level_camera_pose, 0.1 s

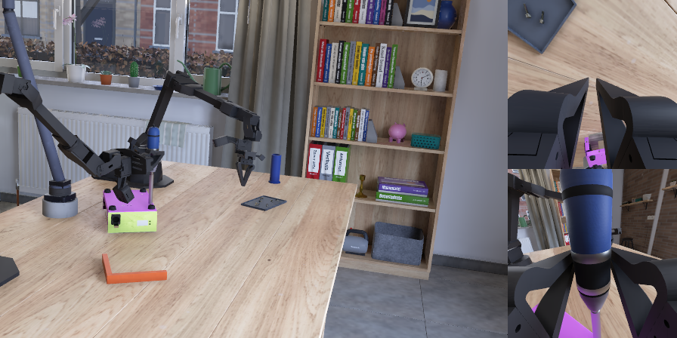R -249 323 1570, 63 -8 77, 77 1 -63, 34. L -5 439 1771, -7 98 -17, 17 -16 -97, 9. Camera 1298, 2 22 98, 100 -7 0
R438581642563492577577501437034 L499610693493598483517484403009

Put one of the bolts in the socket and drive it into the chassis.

R438581642563492577577501437029 L506614702496599490525491403009
